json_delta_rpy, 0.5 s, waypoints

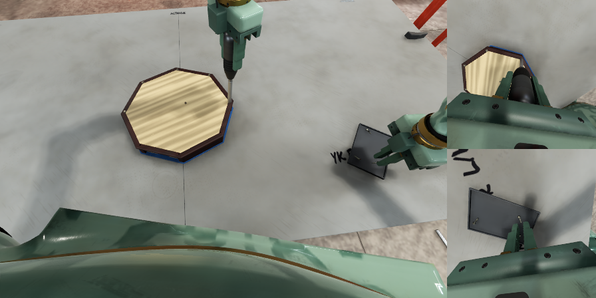R 411 -374 39, 0 0 -100, -98 -18 0, 10. L 542 40 190, 0 0 -100, -76 -65 0, 36. Base. Camera 173 8 485, 43 6 -90, 14 -99 0

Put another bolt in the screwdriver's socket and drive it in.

{"right": {"position": {"x": 1.5, "y": 0.0, "z": -0.6}, "rotation": {"roll": 0.0, "pitch": 0.0, "yaw": 3.0}}, "left": {"position": {"x": -11.7, "y": -7.4, "z": 31.3}, "rotation": {"roll": -4.5, "pitch": 0.7, "yaw": 1.5}, "grip": 0.13}, "base": {"forward": -0.1, "left": 0.0, "turn_left": 0.0}}
